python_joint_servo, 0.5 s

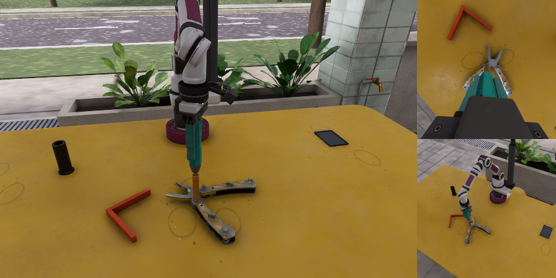R joints 2 30 89 -23 73 97, 429 -26 180, -2 -3 -100, -88 48 1, 30. Camera 1041 -95 548, -87 15 -48, 17 99 0
arm.servo_j([0.042, 0.529, 1.556, -0.394, 1.272, 1.689])
arm.gripper.move(0.030)

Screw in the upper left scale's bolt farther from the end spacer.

arm.servo_j([0.042, 0.532, 1.567, -0.387, 1.252, 1.696])
arm.gripper.move(0.000)
